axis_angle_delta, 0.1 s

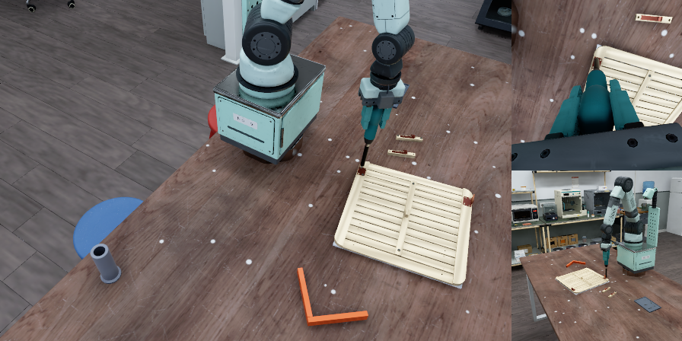R 287 28 191, 1 -1 -100, 80 60 0, 34. Camera 485 -837 903, -37 57 -73, 84 54 0

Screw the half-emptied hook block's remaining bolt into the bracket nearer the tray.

position: 0.0 0.0 -0.4; gripper: 0.0
